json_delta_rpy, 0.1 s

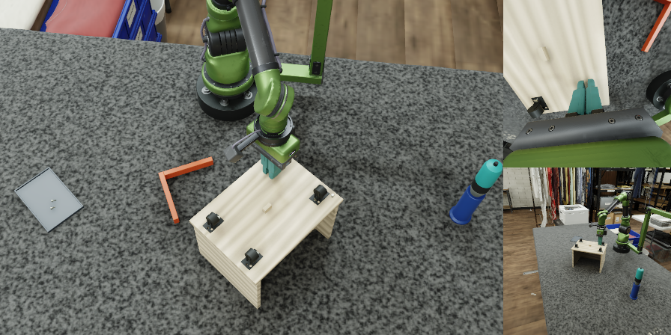R 324 145 184, 0 1 -100, -61 -80 0, 6. Camera 894 192 1108, -52 -8 -85, -13 99 -1

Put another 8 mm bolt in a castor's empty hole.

{"arm": {"position": {"x": 0.0, "y": 0.0, "z": -0.4}, "grip": 0.22}}
